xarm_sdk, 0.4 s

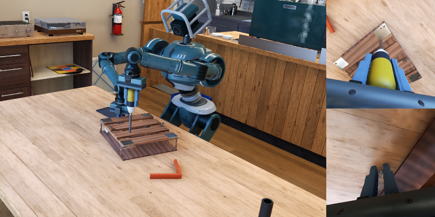R 433 -41 13, 0 0 -100, -45 89 0, 12. L 587 231 258, -1 0 -100, 43 -90 -1, 35. Base. Camera 1506 1363 803, -65 -66 -36, -73 68 8
right.set_servo_cartesian([432.9, -41.0, 12.6, -179.8, 0.1, -153.1])
right.set_gripper_position(90)
left.set_servo_cartesian([586.9, 231.1, 257.5, -179.6, 0.7, 25.6])
left.set_gripper_position(272)
base.move(0.0, 0.0, 0.0)

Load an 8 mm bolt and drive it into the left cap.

right.set_servo_cartesian([432.8, -41.2, 12.1, -179.7, 0.2, -153.1])
right.set_gripper_position(0)
left.set_servo_cartesian([586.7, 231.0, 258.7, -179.6, 0.7, 25.6])
left.set_gripper_position(0)
base.move(0.1, 0.0, 0.0)
